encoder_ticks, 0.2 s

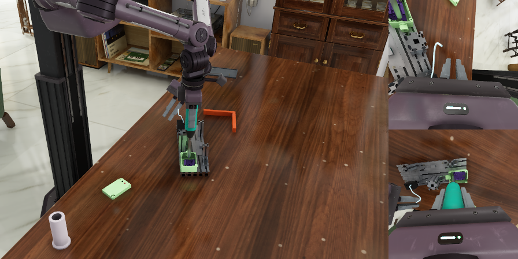R joints 101 31 -121 89 -66 10 -59, 524 -181 188, 0 -1 -100, 43 -90 1, 36. L joints 78 19 -114 83 -38 27 -103, 397 -73 114, -35 -57 -74, -90 0 43, 12. Torso joints 804. Base. Camera 899 -1228 873, -28 79 -54, 93 35 4
3199,2405,675,3058,1301,2160,1380,36,2937,2259,755,2990,1619,2354,874,12,804,0,0,2048

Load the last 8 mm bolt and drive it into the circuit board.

3209,2408,678,3058,1293,2166,1376,26,2937,2259,755,2990,1619,2355,874,12,805,0,0,2048
